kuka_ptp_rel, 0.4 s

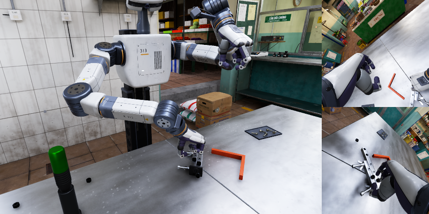R joints 63 34 -73 81 95 -60 -49, 569 -87 51, 0 0 -100, 9 100 0, 13, tips 17 28 106, 17 69 109, 6 43 70, -10 40 62, -22 40 56. L joints 84 8 -50 81 41 -106 50, 637 16 369, 0 0 -100, -100 0 0, 14, tips 17 -26 107, 17 -68 108, 6 -43 74, -10 -40 66, -21 -39 60. Torso joints 658. Camera 1041 -486 474, -81 48 -35, 51 86 -2

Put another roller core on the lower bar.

R: PTP_REL {A1 -1.95, A2 15.37, A3 -0.96, A4 15.23, A5 -11.58, A6 9.97, A7 27.12}
R: GRIP(12.8)
R: SET_middle({middle_x 0.0, middle_y -0.2, middle_z 2.2})
R: SET_ring({ring_x 0.0, ring_y 0.0, ring_z 1.1})
R: SET_little({little_x 0.0, little_y 0.2, little_z 2.4})
L: PTP_REL {A1 -0.19, A2 0.14, A3 0.00, A4 0.12, A5 -0.02, A6 0.12, A7 -0.01}
L: GRIP(14.4)
SET_torso({t1 1.2})
